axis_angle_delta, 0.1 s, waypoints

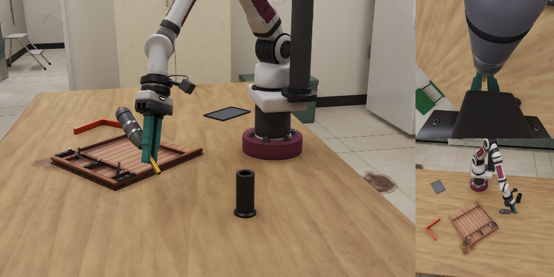R 353 305 879, 16 43 -89, -65 -63 -42, 10. Camera 360 1285 1254, -13 -94 -33, -99 14 -2

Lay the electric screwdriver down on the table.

position: -2.9 4.9 -0.7; rotation: 0.00 0.82 -0.57 11.1; gripper: 0.0
